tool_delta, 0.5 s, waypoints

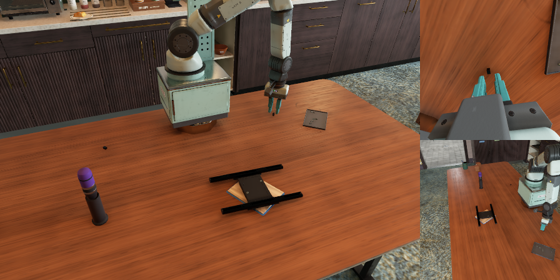R 286 707 1184, 1 100 0, 92 0 -39, 23. Camera 1505, 0 59 80, 100 1 0

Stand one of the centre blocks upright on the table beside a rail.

R499499522500500501500
